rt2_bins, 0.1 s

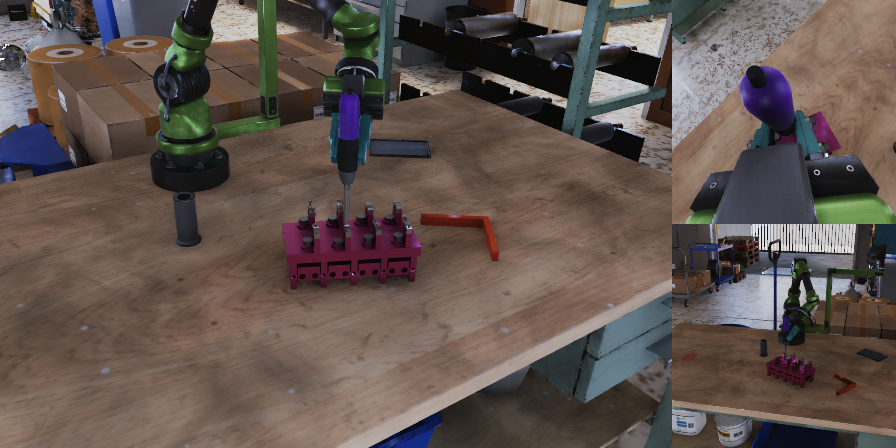R 505 71 226, 56 -47 -69, -64 -77 0, 31. Camera 1270 -463 631, -72 49 -49, 55 84 2

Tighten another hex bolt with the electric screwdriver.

0 128 128 127 128 128 128 255
